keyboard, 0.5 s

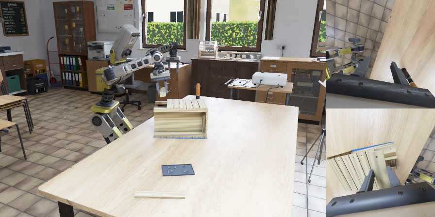R -4 386 1611, 15 99 0, -99 15 2, 36. L 84 373 2310, 1 100 -1, 94 -1 -35, 58. Base. Camera 662, 0 29 96, 100 0 0

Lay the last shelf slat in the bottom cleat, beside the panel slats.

R> d2 f55 w2 x35
